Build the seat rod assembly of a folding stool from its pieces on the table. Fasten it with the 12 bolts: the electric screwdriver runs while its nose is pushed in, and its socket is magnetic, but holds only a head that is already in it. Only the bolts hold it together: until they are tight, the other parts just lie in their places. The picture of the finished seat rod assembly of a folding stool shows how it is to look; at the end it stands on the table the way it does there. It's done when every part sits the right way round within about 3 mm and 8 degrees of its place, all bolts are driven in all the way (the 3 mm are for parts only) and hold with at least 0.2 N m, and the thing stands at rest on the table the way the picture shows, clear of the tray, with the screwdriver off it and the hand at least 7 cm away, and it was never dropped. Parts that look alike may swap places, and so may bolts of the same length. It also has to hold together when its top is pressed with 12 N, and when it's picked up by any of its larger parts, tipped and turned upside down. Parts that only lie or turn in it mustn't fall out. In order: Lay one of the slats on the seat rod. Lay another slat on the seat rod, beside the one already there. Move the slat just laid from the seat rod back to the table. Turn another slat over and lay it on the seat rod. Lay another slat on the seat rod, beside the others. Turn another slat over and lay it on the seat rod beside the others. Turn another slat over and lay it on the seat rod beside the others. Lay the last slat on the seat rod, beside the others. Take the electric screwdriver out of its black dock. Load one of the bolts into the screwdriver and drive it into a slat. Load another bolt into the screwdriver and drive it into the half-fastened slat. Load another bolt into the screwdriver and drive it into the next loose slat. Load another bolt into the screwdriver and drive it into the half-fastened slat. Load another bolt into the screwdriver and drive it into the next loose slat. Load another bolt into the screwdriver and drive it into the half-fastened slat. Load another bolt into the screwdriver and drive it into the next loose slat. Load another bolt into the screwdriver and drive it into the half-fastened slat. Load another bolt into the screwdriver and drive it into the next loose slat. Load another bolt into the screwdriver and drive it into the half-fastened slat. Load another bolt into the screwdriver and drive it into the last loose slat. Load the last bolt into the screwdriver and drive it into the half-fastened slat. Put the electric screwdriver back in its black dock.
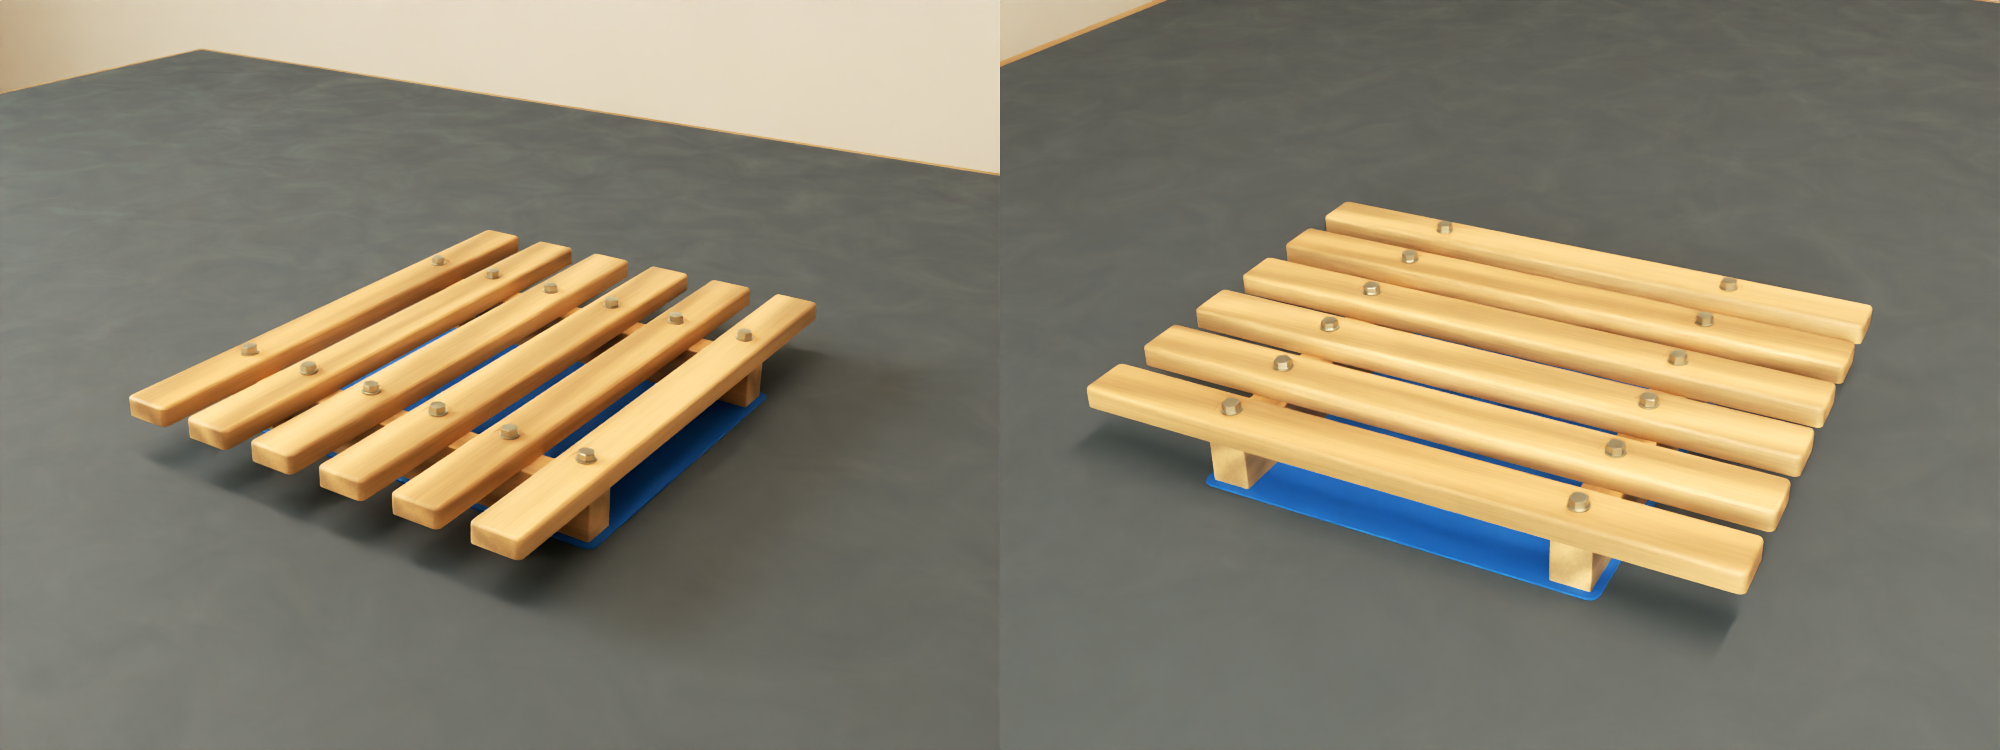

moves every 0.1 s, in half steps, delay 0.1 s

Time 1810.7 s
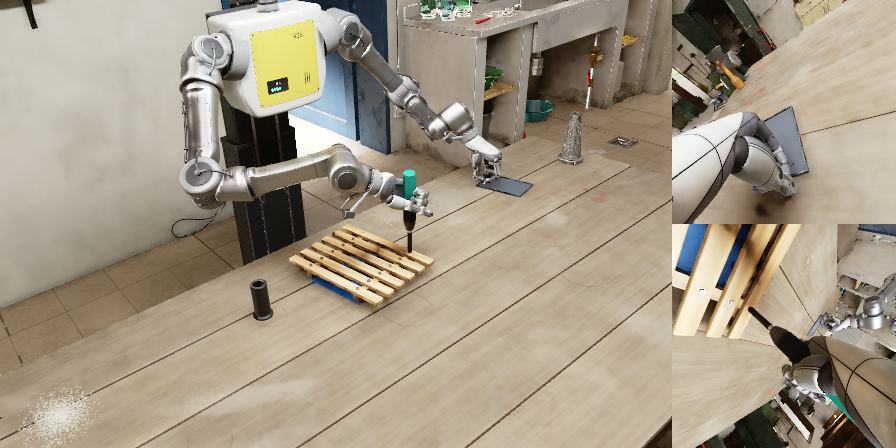C530 R545674562585531457527545585000t525583619i525577590m506549577r488546576e409652575 L606716682498600500413498548000t519456620i520442621m507453576r489457568e547667773

R496498502498498499500 Lt500494498i501506497m500500497r500499497
R496494502498496499500 Lt500493498i501507497m500500497r500499497
R496494502498494499500 Lt500493498m500500497r500499497
R498494503 Lt500493498m500500497r500499497
